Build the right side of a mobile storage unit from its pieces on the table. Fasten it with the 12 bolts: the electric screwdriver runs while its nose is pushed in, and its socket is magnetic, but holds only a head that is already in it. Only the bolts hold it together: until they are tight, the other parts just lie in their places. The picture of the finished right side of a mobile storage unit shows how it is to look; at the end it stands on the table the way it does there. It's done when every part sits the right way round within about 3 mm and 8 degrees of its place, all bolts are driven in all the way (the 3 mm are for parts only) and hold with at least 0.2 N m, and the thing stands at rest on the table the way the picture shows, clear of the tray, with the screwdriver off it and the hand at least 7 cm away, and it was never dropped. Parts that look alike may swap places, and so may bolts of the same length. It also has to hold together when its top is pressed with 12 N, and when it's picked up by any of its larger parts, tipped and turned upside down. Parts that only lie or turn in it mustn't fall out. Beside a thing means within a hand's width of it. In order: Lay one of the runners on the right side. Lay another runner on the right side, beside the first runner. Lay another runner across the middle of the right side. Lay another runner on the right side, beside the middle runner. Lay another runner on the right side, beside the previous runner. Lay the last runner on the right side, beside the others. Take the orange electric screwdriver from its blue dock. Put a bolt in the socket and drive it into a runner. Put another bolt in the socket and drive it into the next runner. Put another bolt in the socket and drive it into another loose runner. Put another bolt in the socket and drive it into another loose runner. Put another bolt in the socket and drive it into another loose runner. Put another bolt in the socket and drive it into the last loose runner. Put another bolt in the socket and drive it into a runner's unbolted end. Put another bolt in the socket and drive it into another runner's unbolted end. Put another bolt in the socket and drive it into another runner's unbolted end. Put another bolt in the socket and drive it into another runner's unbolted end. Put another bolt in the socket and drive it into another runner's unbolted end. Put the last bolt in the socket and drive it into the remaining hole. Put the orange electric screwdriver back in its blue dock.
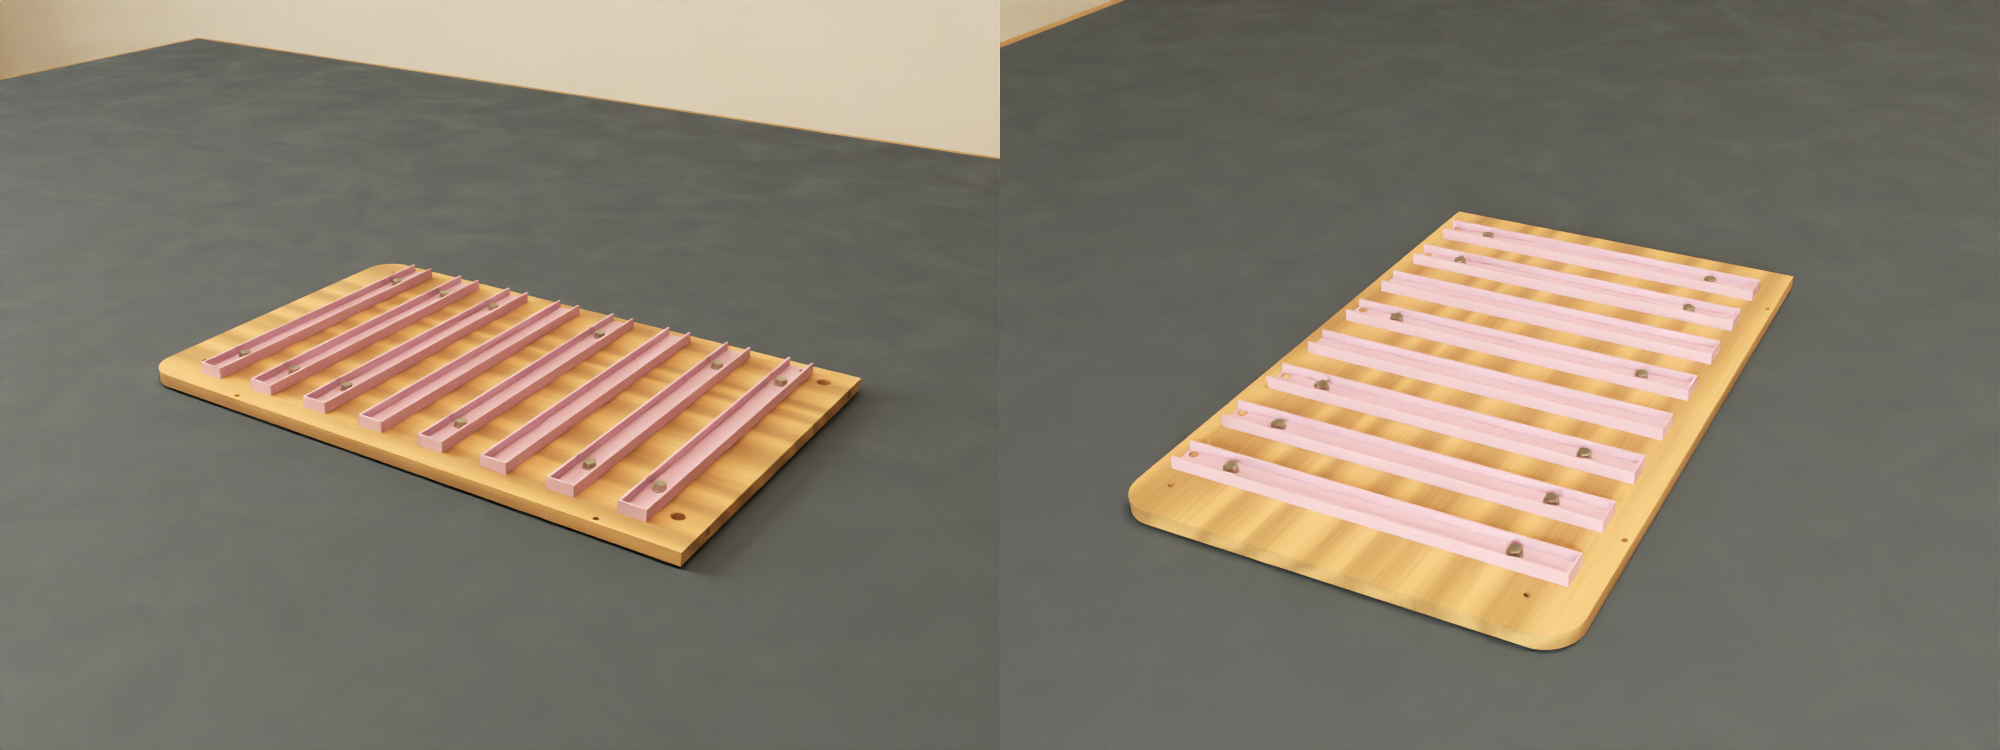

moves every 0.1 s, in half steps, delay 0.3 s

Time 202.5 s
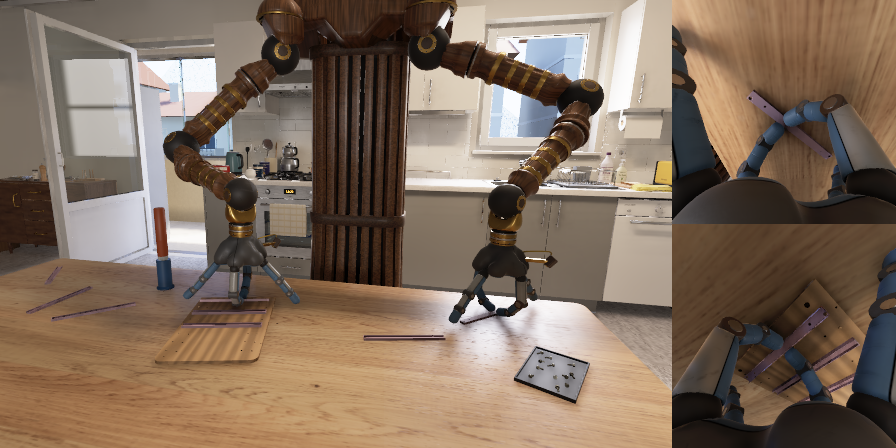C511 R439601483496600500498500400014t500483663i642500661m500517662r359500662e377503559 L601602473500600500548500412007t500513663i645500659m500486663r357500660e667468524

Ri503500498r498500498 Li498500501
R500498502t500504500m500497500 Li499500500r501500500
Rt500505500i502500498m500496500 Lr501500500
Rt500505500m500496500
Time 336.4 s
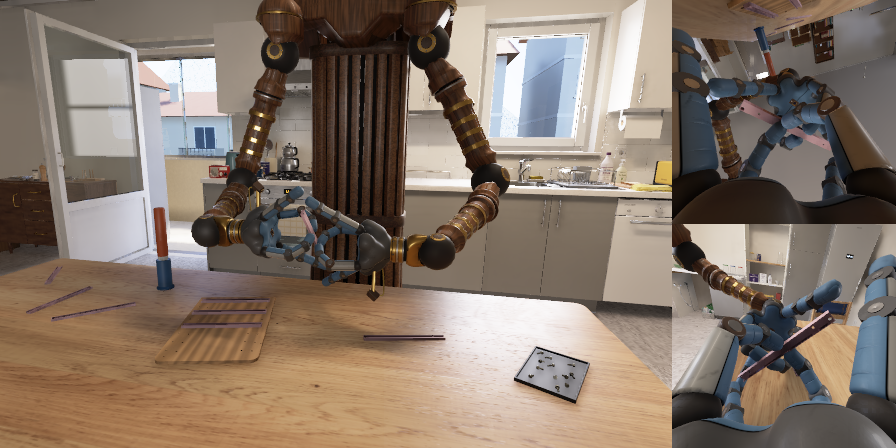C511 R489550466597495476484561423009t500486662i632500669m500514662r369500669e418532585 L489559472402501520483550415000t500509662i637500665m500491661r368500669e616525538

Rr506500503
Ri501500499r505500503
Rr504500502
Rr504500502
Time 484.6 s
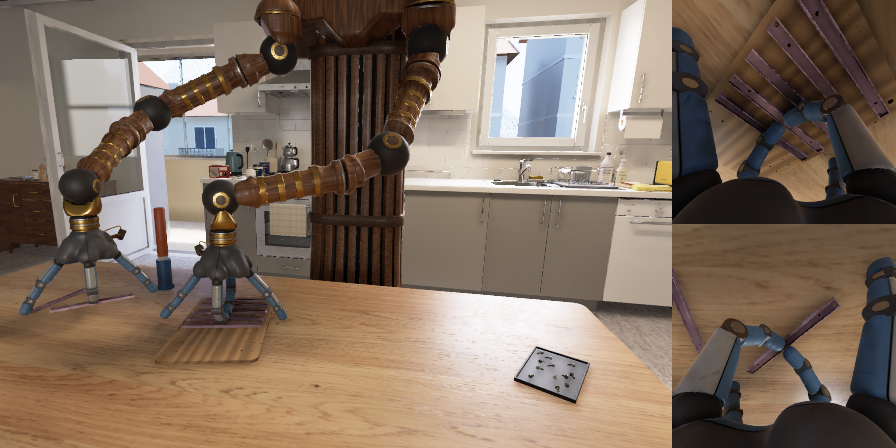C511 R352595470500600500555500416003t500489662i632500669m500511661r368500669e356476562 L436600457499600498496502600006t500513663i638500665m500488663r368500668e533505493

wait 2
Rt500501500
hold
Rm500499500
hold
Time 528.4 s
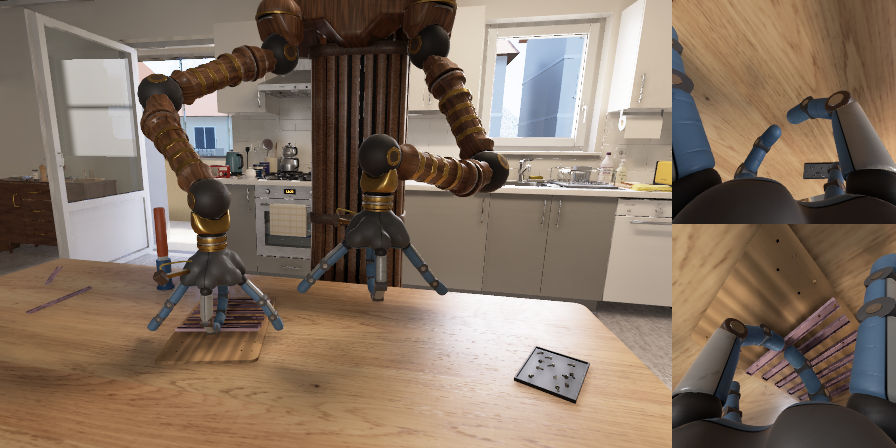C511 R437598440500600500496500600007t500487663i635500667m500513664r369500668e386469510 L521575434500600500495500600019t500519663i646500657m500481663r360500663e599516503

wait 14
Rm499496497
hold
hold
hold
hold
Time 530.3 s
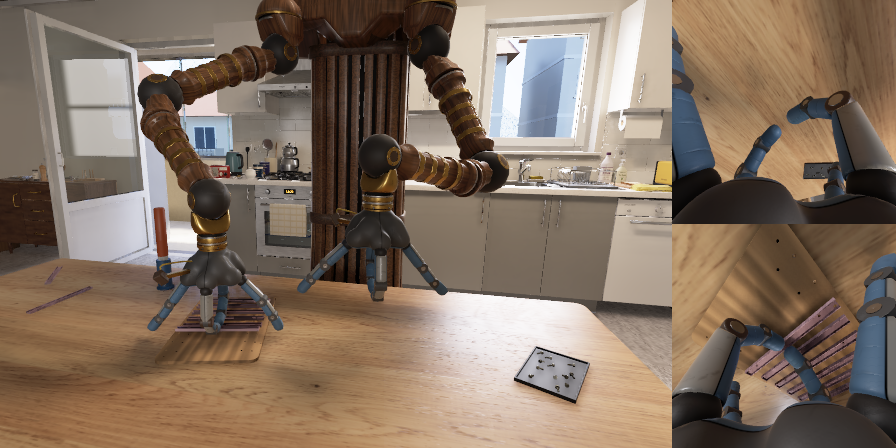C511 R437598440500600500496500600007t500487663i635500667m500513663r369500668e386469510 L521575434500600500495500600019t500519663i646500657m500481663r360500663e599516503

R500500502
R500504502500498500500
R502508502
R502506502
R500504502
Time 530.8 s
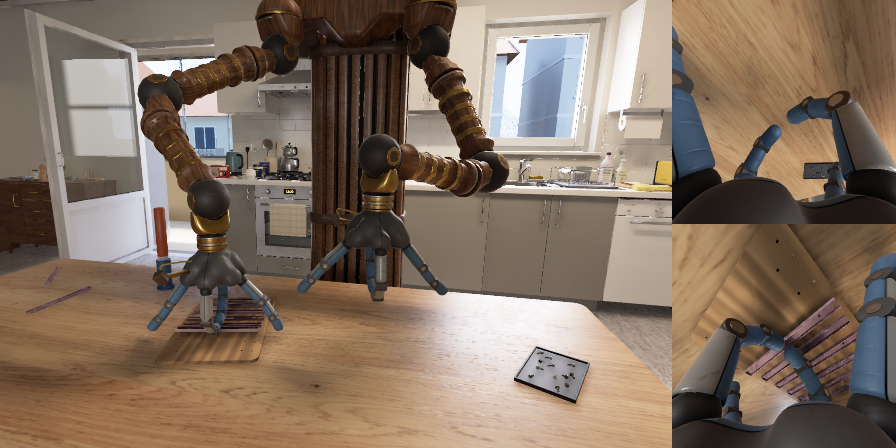C511 R437598440500600501496499600007t500487663i635500667m500513663r369500668e386469510 L521575434500600500495500600019t500519663i646500657m500481663r360500663e599516503

R500502502e508500495
R500502502
hold
hold
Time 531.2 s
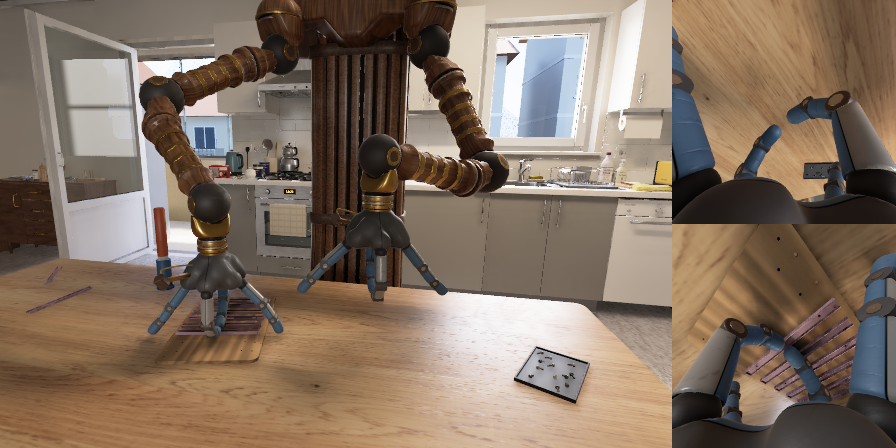C511 R437600440500600501495499600007t500487663i635500667m500513663r369500668e387470510 L521575434500600500495500600019t500519663i646500657m500481663r360500663e599516503

R500500502
R500500500
hold
R502502502
hold
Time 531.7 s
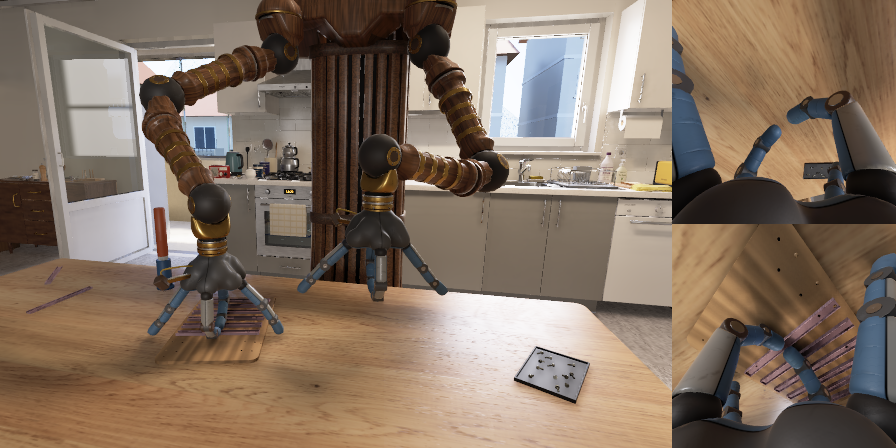C511 R437600440500600501495499600006t500487663i635500667m500513663r369500668e387470510 L521575434500600500495500600019t500519663i646500657m500481663r360500663e599516503

hold
hold
hold
hold
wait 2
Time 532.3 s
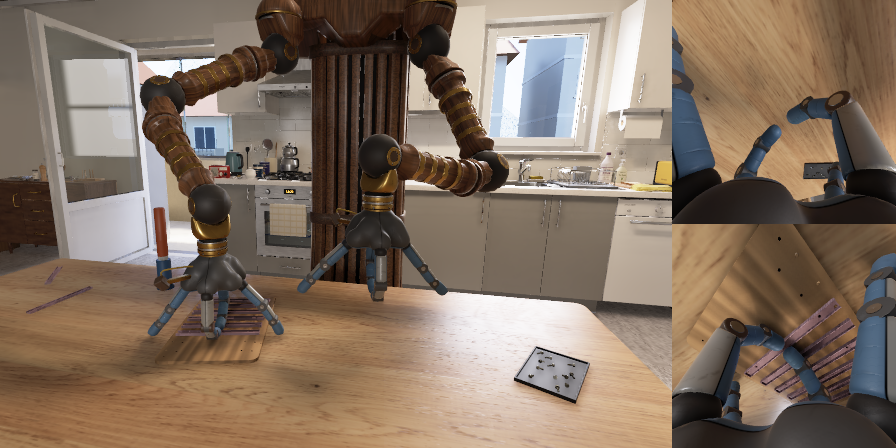C511 R437600440500600501495499600006t500487663i635500667m500513663r369500668e388470510 L521575434500600500495500600019t500519663i646500657m500481663r360500663e599516503

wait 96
Rt500501499i501500499m500498499
Rt500501500i501500500m500499500
Rt500499500m500501500
Rt500498500i501500499m500502500
Rt500497500m500503500
Rt500496500m500504500
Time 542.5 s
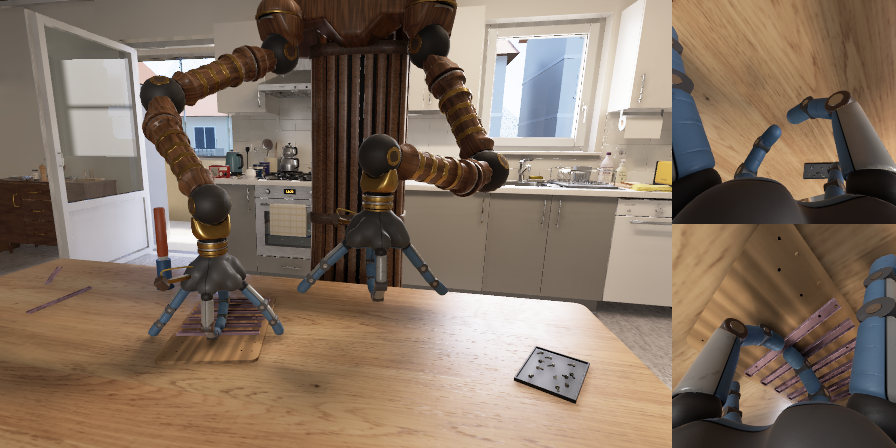C511 R437600440500600501495499600006t500487663i635500667m500513662r369500668e387470510 L521575434500600500495500600019t500519663i646500657m500481663r360500663e599516503

Rm500505501
hold
Rm500504501
hold
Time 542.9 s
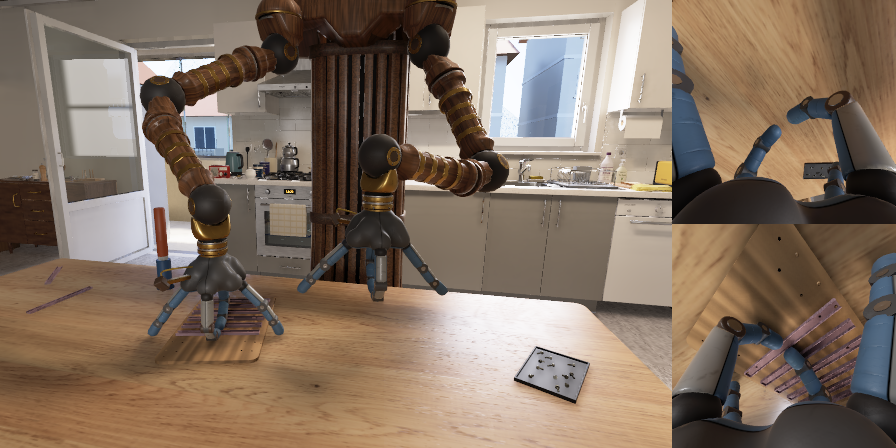C511 R437600440500600501495499600014t500483663i635500666m500516662r369500668e388470510 L521575434500600500495500600019t500519663i646500657m500481663r360500663e599516503

R500494502m500504502
R502484502m500503502
R496472504500502500500i501500499m500501501r497500498
R485462507500506500500i506500495m500499500r492500494
R469464515500514498500i508500494m500498500r490500493
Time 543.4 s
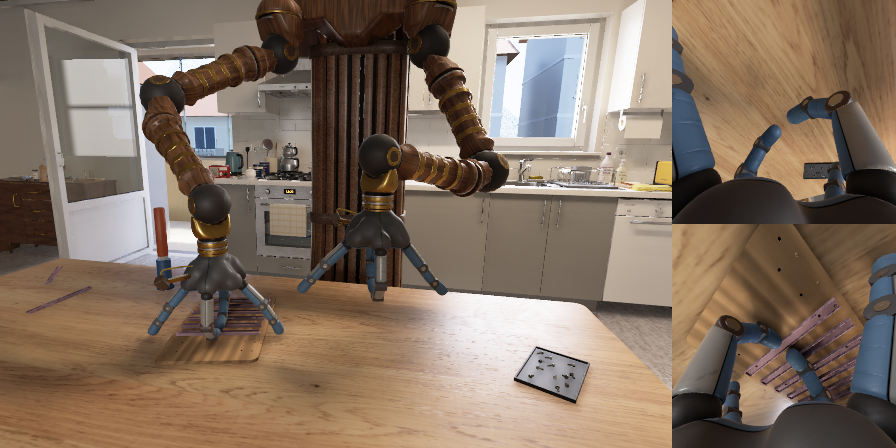C511 R437599440500600501495499600017t500482663i635500666m500519663r369500668e387469510 L521575434500600500495500600019t500519663i646500657m500481663r360500663e599516503

R441478529500526500500i508500493r490500493e455486532
R420492537500534500500t500499500i505500495m501500500
R416498541500536500500i503500497r496500496
R416498543500536500500r498500498e457496552
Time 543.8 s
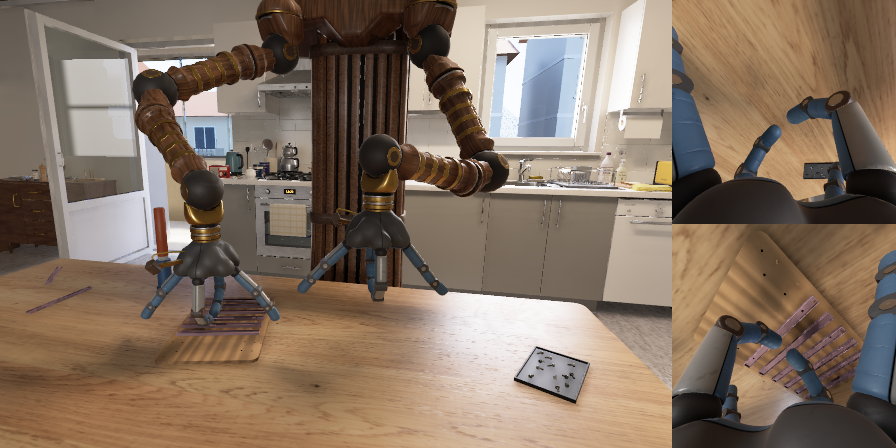C511 R427592444500600500510500599016t500482663i643500660m500518663r358500660e379465515 L521575434500600500495500600019t500519663i646500657m500481663r360500663e599516503

R416498541502536500500i502500499r498500498
R416496539502536500500
R418494539500536500500
R418494539500534502500e466494549
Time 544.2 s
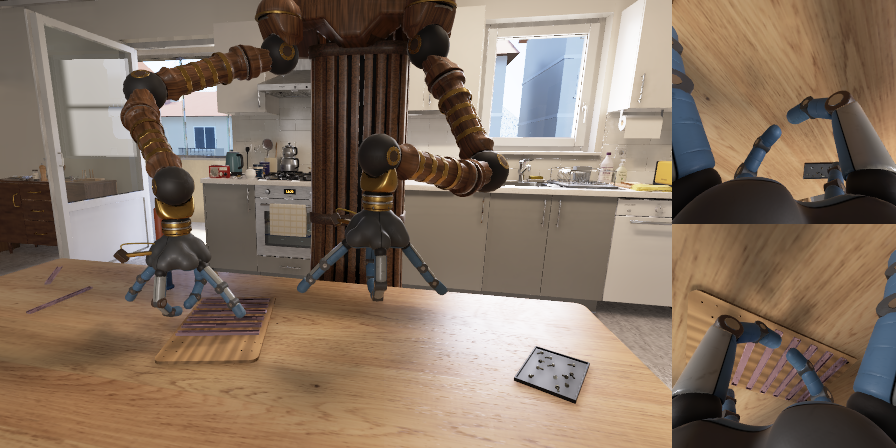C511 R410592452500600500535500594018t500481663i646500657m500518663r355500658e367464528 L520575434500600500495500600019t500519663i646500657m500481663r360500663e599515503

R418496541500536502500
R420498539500536500500
R420498539502536500500e480498546
R420498539502536500500
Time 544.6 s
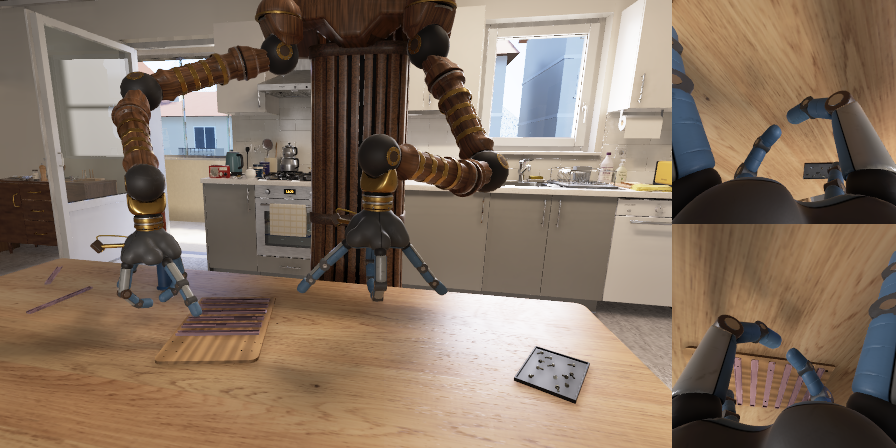C511 R389591461500600500562500578018t500481663i646500657m500518663r354500658e358463541 L520575434500600500495500600019t500519663i646500657m500481663r360500663e599516503

R420496539500534500500
R420498543500536502500t500499500m500501500e482500547
R418496543500536502500
R418494541500536500500
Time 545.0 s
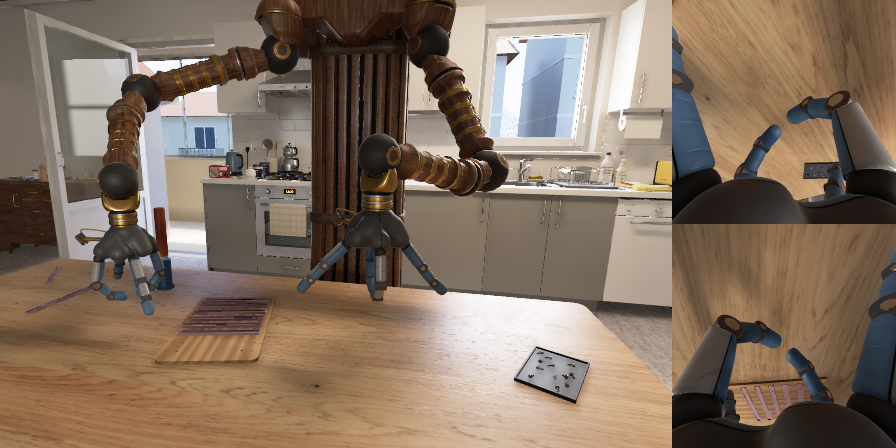C511 R370591470501600500581499558018t500481663i646500657m500518663r354500658e353463553 L520575434500600500495500600019t500519663i646500657m500481663r360500663e599515503

R416494541500536500500e491498539
R416494541500536502500
R416494539500536502500
R418496539500534500500
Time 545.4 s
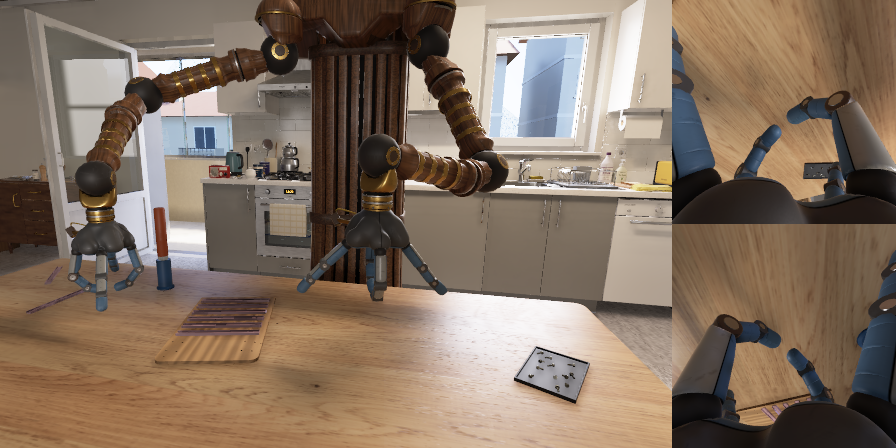C511 R351591479501600500595500533019t500481663i646500657m500519663r354500658e349462565 L520575434500600500495500600019t500519663i646500657m500481663r360500663e599516503

R418498541502534500500e496504522
R418498541500536502500
R416496539500536502500
R422496537500534502500e503506508
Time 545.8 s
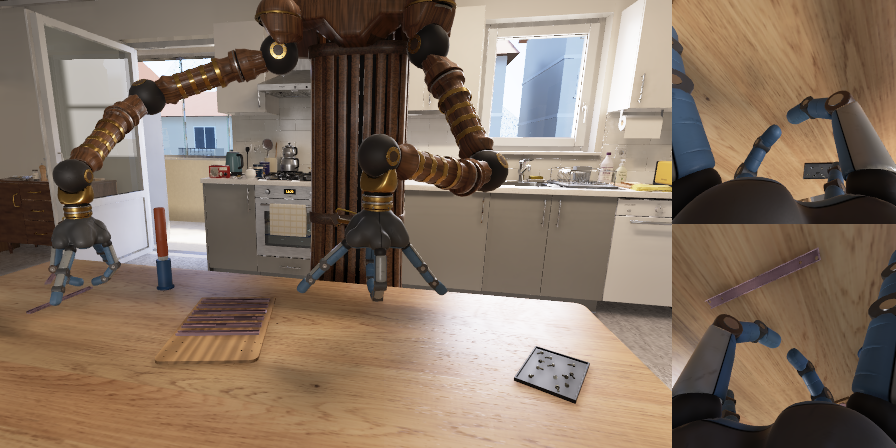C511 R335591486501600500600499509019t500481663i646500657m500519663r354500658e348462573 L520575434500600500495500600019t500519663i646500657m500481663r360500663e599516503

R435498532500530502500
R450496524500522502500
R468496517500514500500
R483496511500508502500
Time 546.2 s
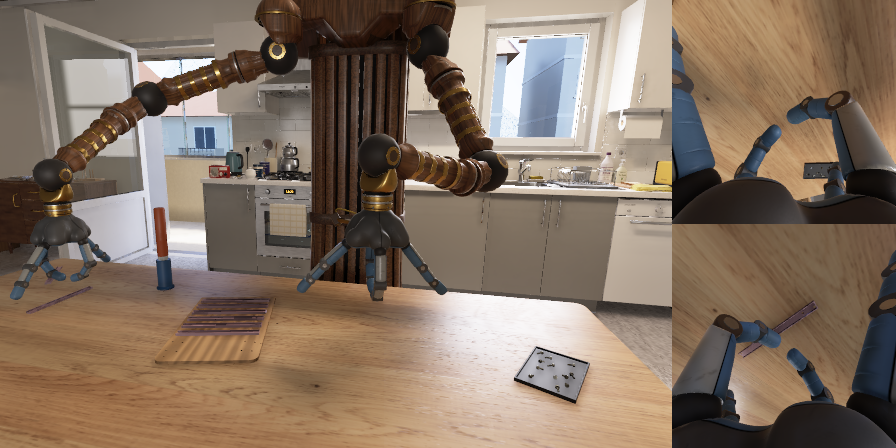C511 R316591495500600500598500481019t500480663i646500657m500519663r354500658e348463577 L520575434500600500495500600019t500519663i646500657m500481663r360500663e599515503

R493498505
hold
R504498500500500500500
hold
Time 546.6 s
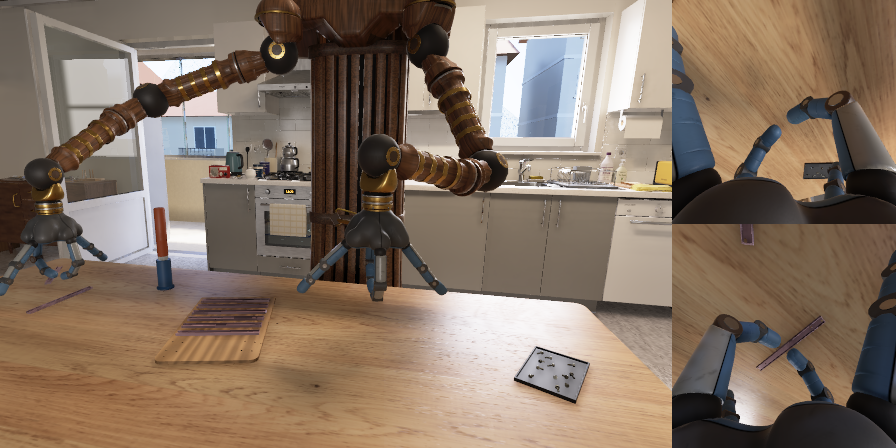C511 R312590496500600500597500475019t500480663i646500657m500519663r354500658e348464578 L520575434500600500495500600019t500519663i646500657m500481663r360500663e599515503

hold
R502496502
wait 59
R504500496
R509504493
R518514481
R525526472e512518459
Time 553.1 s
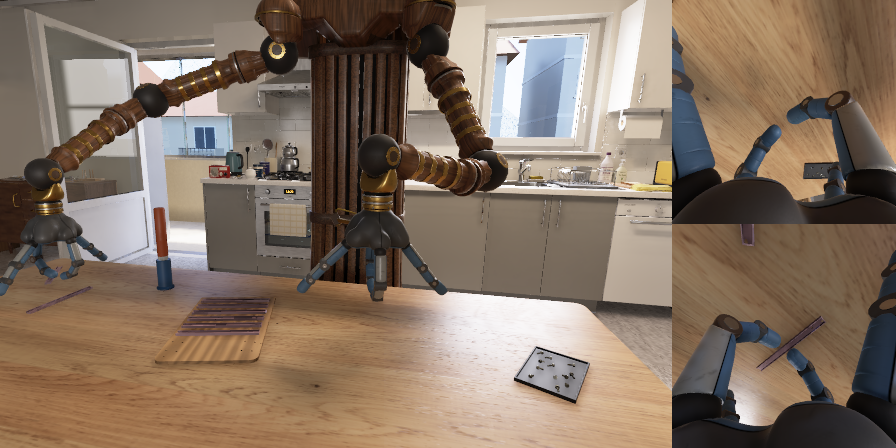C511 R312591496500600500597500475019t500480663i646500657m500519663r354500658e348465577 L520575434500600500495500600019t500519663i646500657m500481663r360500663e599515503

R529534468
R527534472
R520530484
R508520495
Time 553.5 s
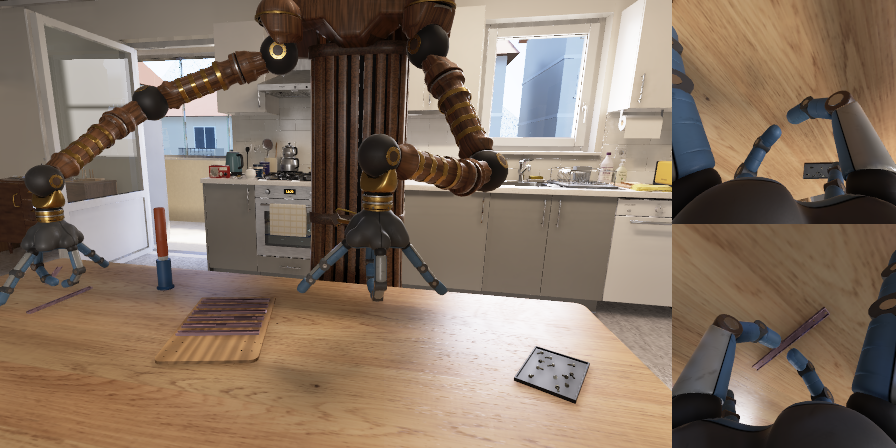C511 R316597490500600500597500475019t500480663i646500657m500519663r354500658e350468571 L520575434500600500495500600019t500519663i646500657m500481663r360500663e599516503

R502508500
hold
hold
Rt500504500m500496500
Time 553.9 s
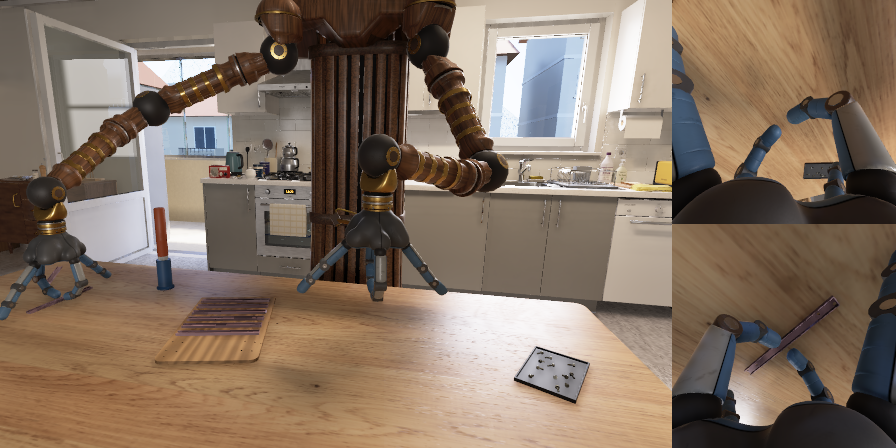C511 R319602488500600500597500475019t500480663i646500657m500519663r354500658e353472567 L520575434500600500495500600019t500519663i646500657m500481663r360500663e599516503

Rt500505500m500495500
Rt500505500m500495500
R502496502500502500500t500505500m500494500
Rt500505500m500494500
Rt500505500m500494500
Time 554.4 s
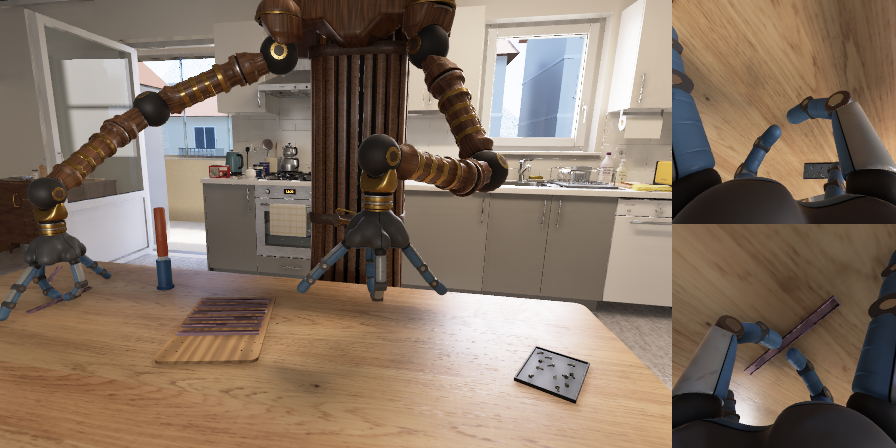C511 R319602488500600500597500475012t500484663i646500657m500516663r354500658e353472567 L520575434500600500495500600019t500519663i646500657m500481663r360500663e599516503

Rt500501498m500497497r500500501
Rt500501497i497500502r504500504
Ri496500503r505500505
Ri496500503r506500505
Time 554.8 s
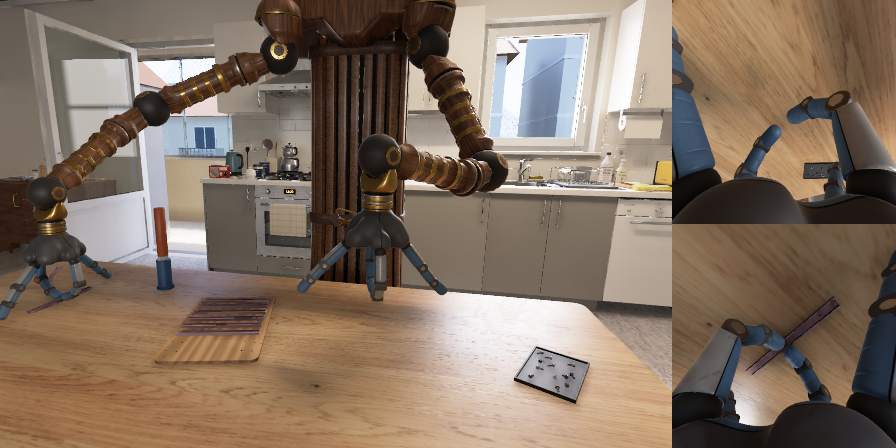C511 R318601488500600500597500475006t500487665i646500657m500513665r354500657e353472568 L520575434500600500495500600019t500519663i646500657m500481663r360500663e599516503

Rt500502499i495500504r503500502
Ri495500504
Rm500498499r503500502
hold
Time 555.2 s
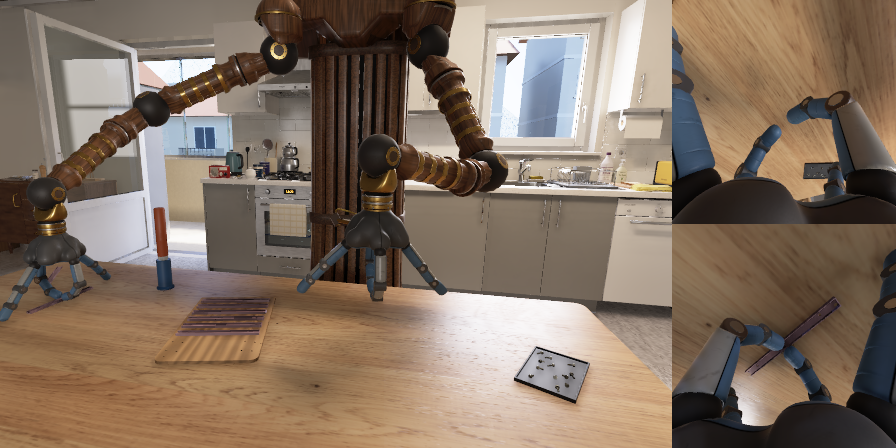C511 R319602488500600500597500475007t500487663i641500661m500513663r360500663e353472567 L520575434500600500495500600019t500519663i646500657m500481663r360500663e599516503

hold
Ri499500501
hold
hold
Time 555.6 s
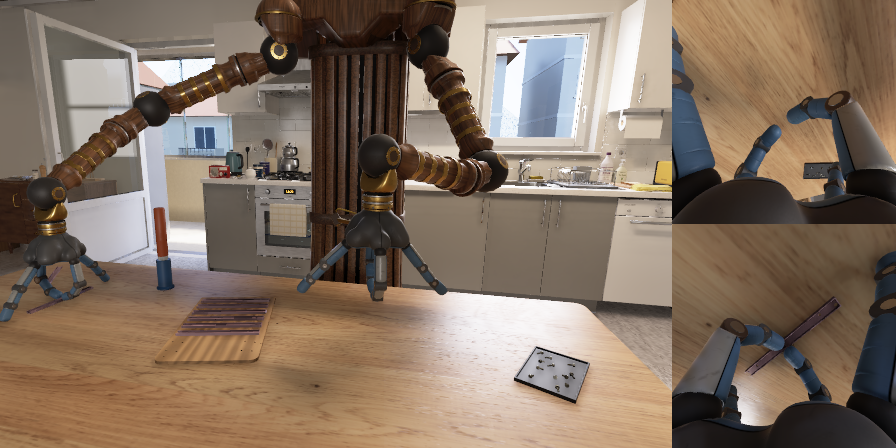C511 R318602488500600500597500475007t500487663i638500664m500513663r362500664e353472567 L520575434500600500495500600019t500519663i646500657m500481663r360500663e599516503

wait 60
Rt500502498
hold
Ri499500500m500497498r501500501
R504496502i498500501r502500502
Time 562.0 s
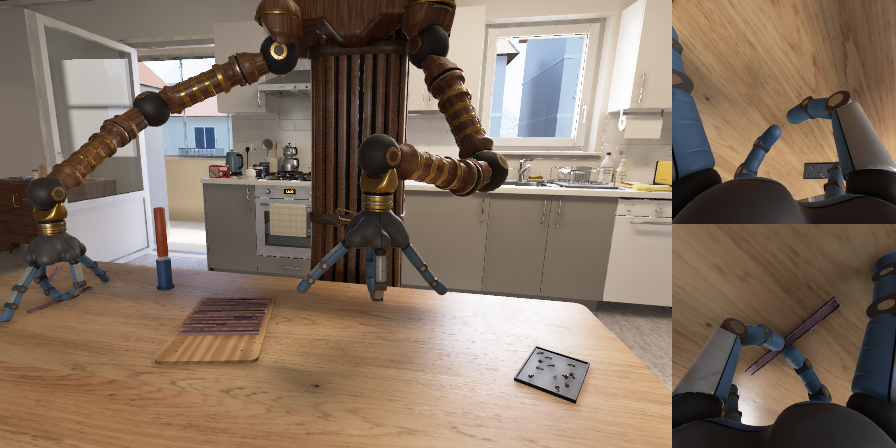C511 R319602488500600500597500475007t500487663i637500665m500513664r363500665e353472567 L520575434500600500495500600019t500519663i646500657m500481663r360500663e599516503

R504492502i497500502r503500502
R502484502i497500502r504500502
R504476500i497500502r502500501
R508466495500502500500r502500501
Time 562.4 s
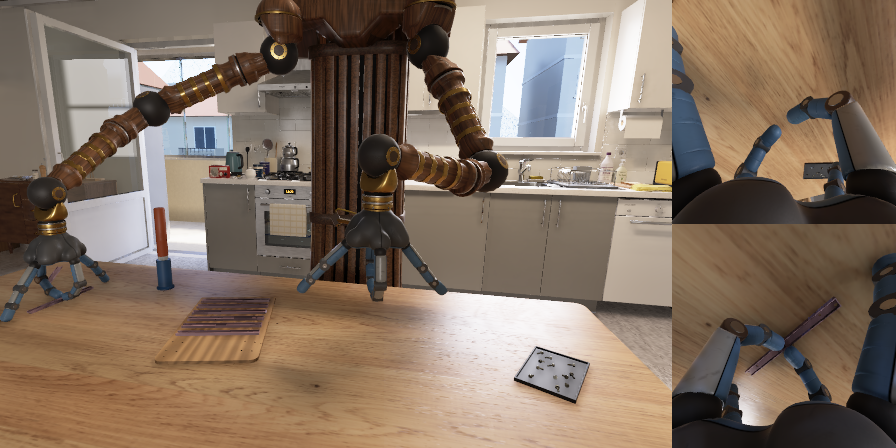C511 R319601488500600500597500475007t500487663i635500666m500513664r365500667e352472568 L520575434500600500495500600019t500519663i646500657m500481663r360500663e599516503

R519462486500506500500e493476491
R543472466500514500500i499500501
R565486447500522500500
R574494438500524500500
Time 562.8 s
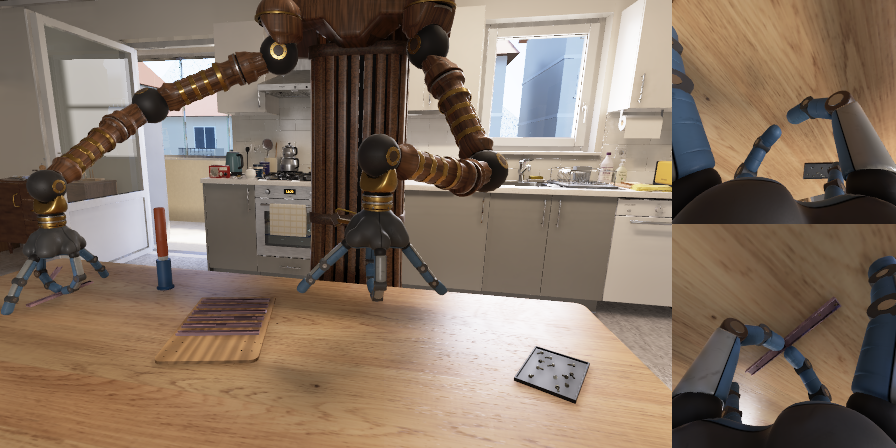C511 R320595486500600500596500472007t500487663i632500668m500513664r368500668e350467569 L520575434500600500495500600019t500519663i646500657m500481663r360500663e599516503

R574496438500526500500e515506447
R576496438500526500500
R576496438500524500500m500496497
R578496439498524498500e525508442
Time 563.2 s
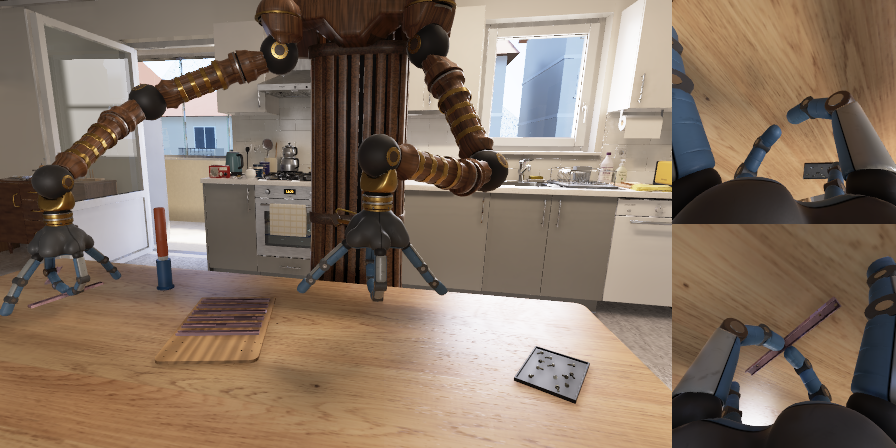C511 R338594472500600500588500453007t500487663i632500668m500513664r368500668e352467561 L520575434500600500495500600019t500519663i646500657m500481663r360500663e599516503

R579496441498526500500
R579496445500526500500
R581500449500524500500
R578498453498524500500e528510450
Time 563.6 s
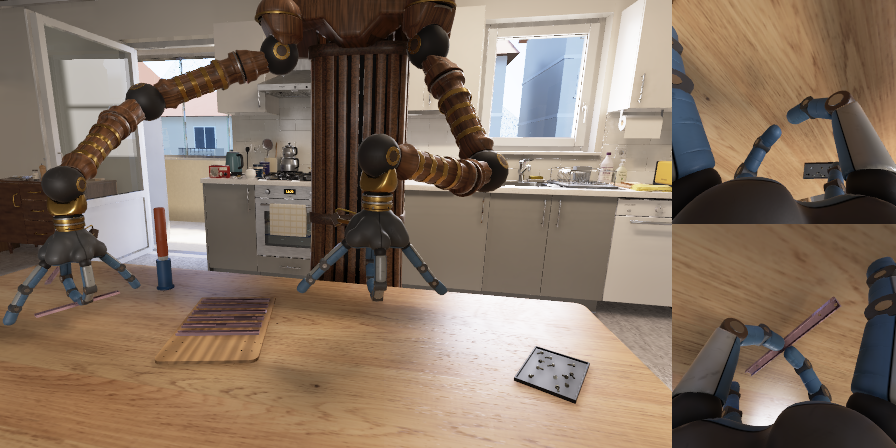C511 R352593459500600499579500438007t500487663i632500668m500513663r368500668e357468549 L520575434500600500495500600019t500519663i646500657m500481663r360500663e599516503

R580498457498524500500
R584496461498526500500
R587496466498526500500e530510456
R587494469498524500500
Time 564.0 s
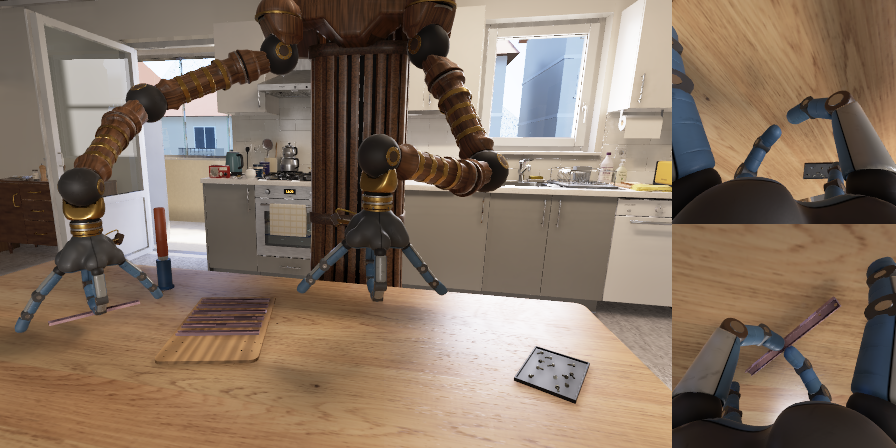C511 R372593447500600499563499422007t500487663i632500668m500513663r368500668e363471540 L520575434500600500495500600019t500519663i646500657m500481663r360500663e599516503

R589494472500524498500
R595496474500526498500e536512457
R598496479500526500500
R598496480498524500500
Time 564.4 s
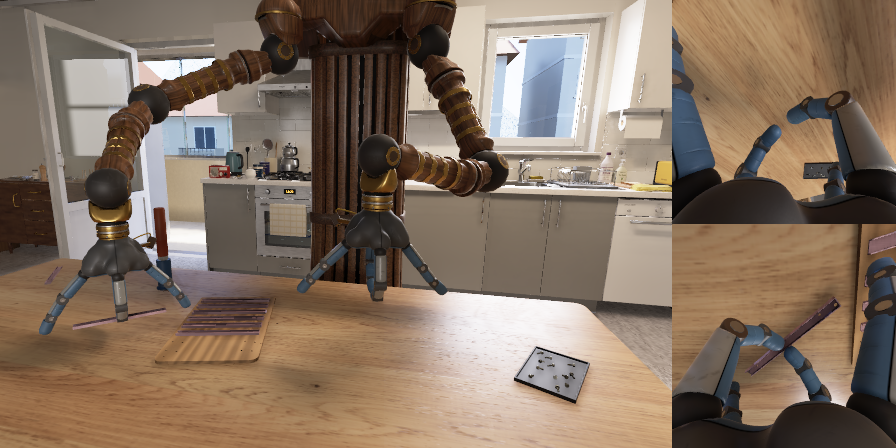C511 R389593441501600499548499412007t500487663i632500668m500513663r368500668e369473532 L520575434500600500495500600019t500519663i646500657m500481663r360500663e599516503

R596498482498524500500e540516461
R596498484500526500500
R596496484500526500500
R596496482498524498500e548514460
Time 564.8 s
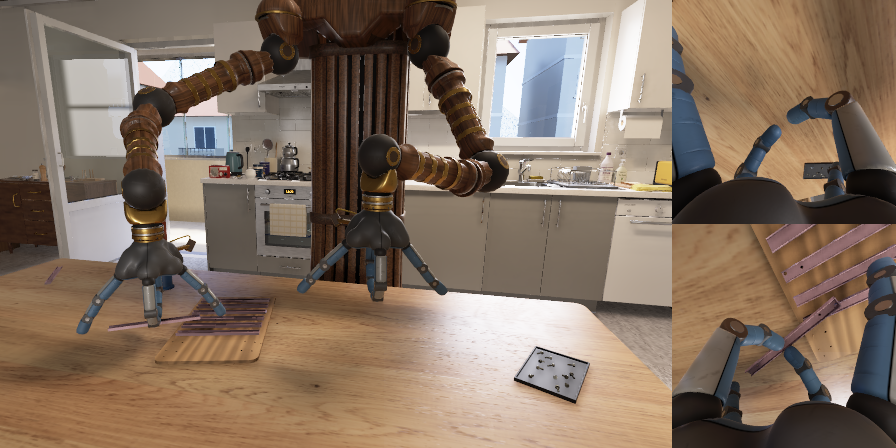C511 R414593435500600498527498404007t500487663i632500668m500513663r368500668e376475524 L520575434500600500495500600019t500519663i646500657m500481663r360500663e599516503

R590498484498522498500
R567510490500518500500
R543522494500512500500
R520524498
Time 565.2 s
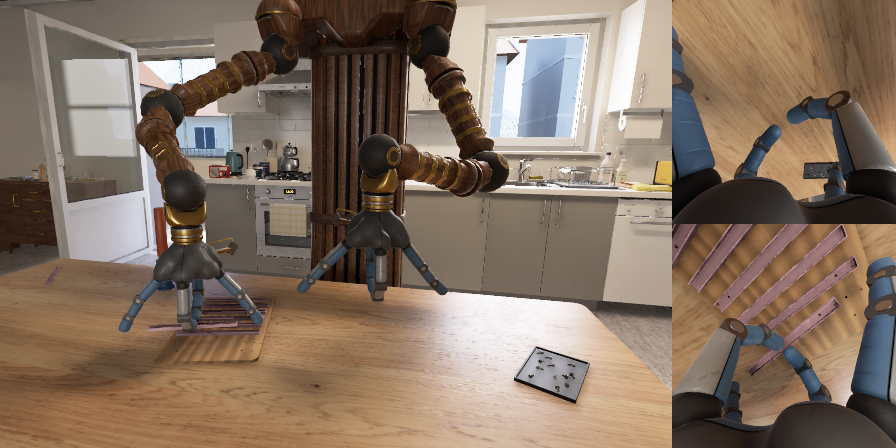C511 R432592432501600498511498401007t500487663i632500668m500513663r368500668e385478517 L521575434500600500495500600019t500519663i646500657m500481663r360500663e599516503

R506518501
R500508502
hold
hold
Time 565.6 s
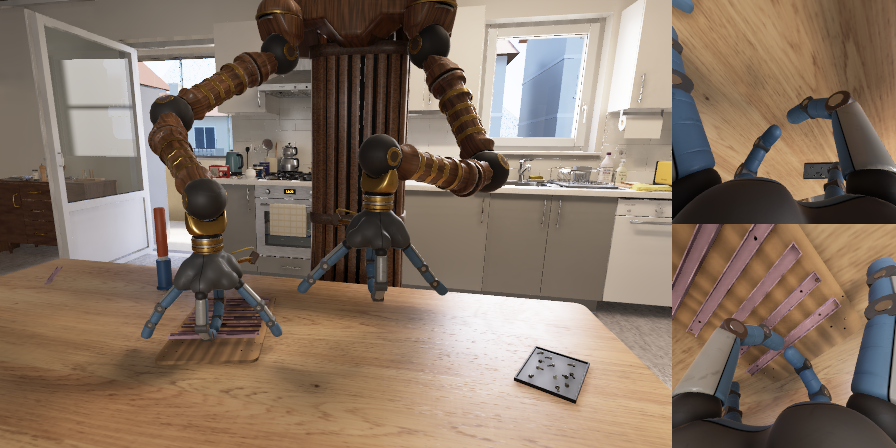C511 R437598431500600498505498400007t500487663i632500668m500513663r368500668e391482515 L521575434500600500495500600019t500519663i646500657m500481663r360500663e599516503

hold
R500498502500502500500
hold
hold
hold
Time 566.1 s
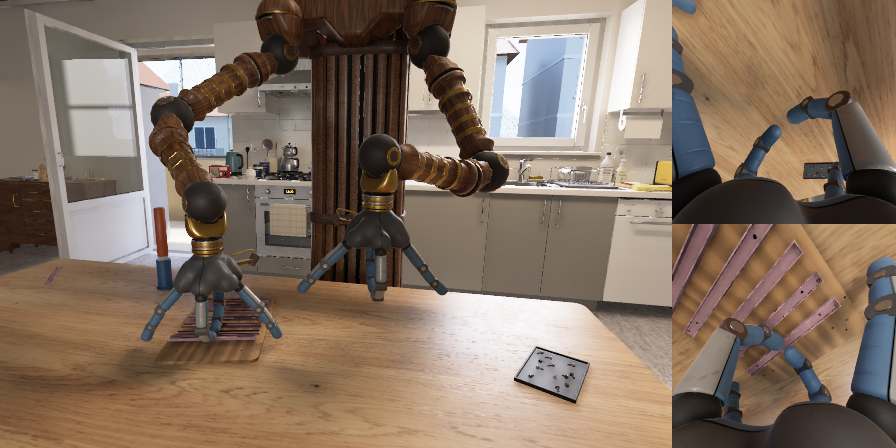C511 R437598431501600498505498400007t500487663i632500668m500513663r368500668e391482515 L521575434500600500495500600019t500519663i646500657m500481663r360500663e599516503

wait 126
R502498502
R504502502
R504506504498500502500
R504506504
R502502502
R500502502
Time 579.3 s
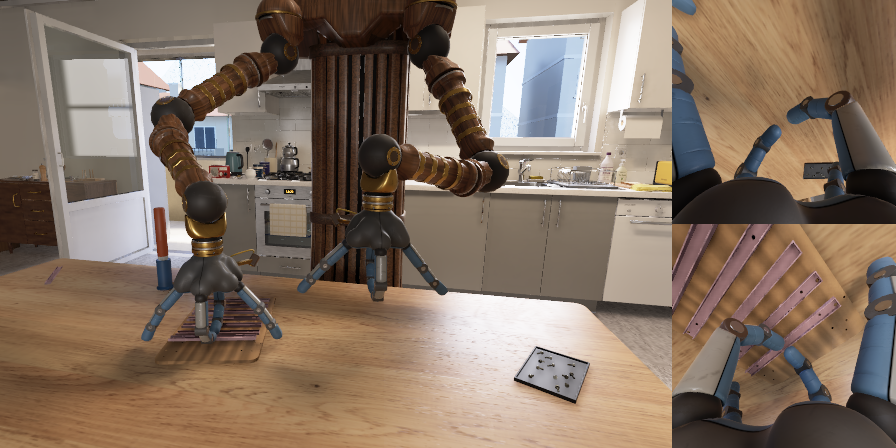C511 R438599431500600498505498400007t500487663i632500668m500513663r368500668e391483515 L521575434500600500495500600019t500519663i646500657m500481663r360500663e599516503

R500502502
R500502504
Rm500497498
hold
